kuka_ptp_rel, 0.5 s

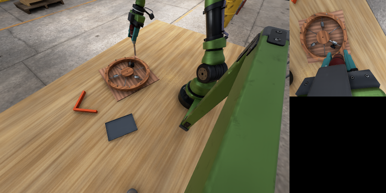R joints 35 31 32 81 -16 78 -103, 491 -35 200, 14 36 -92, 94 -35 1, 39. Camera 23 444 534, 34 -44 -83, -79 -61 0

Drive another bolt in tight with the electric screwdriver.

PTP_REL {A1 0.88, A2 1.41, A3 0.24, A4 2.68, A5 2.31, A6 -4.70, A7 -0.12}
GRIP(29.5)
